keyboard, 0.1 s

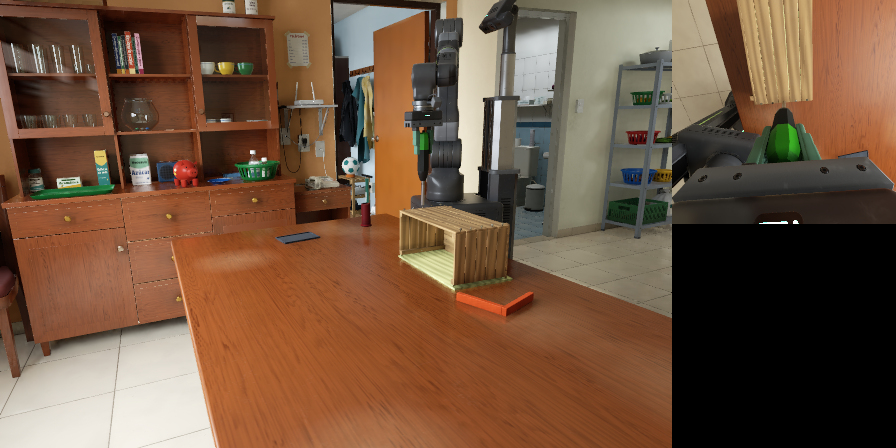R 272 107 1410, 1 100 0, -94 1 -34, 33. Base. Camera 1210, -1 23 97, 100 3 0

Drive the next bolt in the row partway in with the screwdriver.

> d4 r1 w1 x33
